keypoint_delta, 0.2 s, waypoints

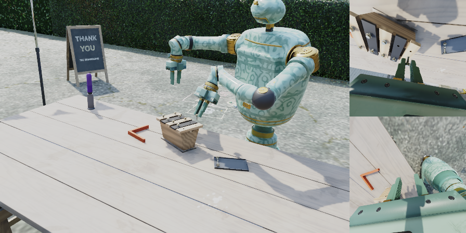R 23 456 1648, 0 100 0, 78 0 63, 34. L 133 517 1322, -40 85 -35, 73 7 -68, 14. Base. Camera 692, 2 38 93, 100 -4 0

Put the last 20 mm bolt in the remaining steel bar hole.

R500500500500500500500500500 L484516532477483490498486473 B500500500
